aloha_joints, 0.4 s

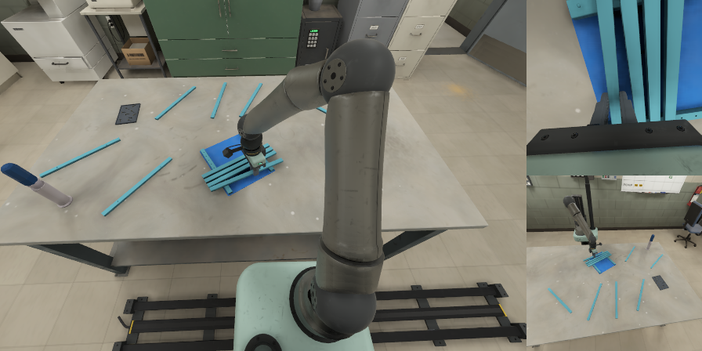R joints 3 37 31 112 -31 40 -68, 484 174 25, 1 -2 -100, 89 45 0, 16. Torso joints 430. Base. Camera 5 148 671, 57 -1 -82, -2 -100 0
[0.047, 0.644, 0.545, 1.950, -0.549, 0.703, -1.191, 0.15, 0.430, 0.000, 0.000, 0.000]

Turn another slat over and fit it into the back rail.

[0.044, 0.643, 0.544, 1.950, -0.550, 0.701, -1.189, 0.28, 0.430, 0.000, 0.000, 0.000]
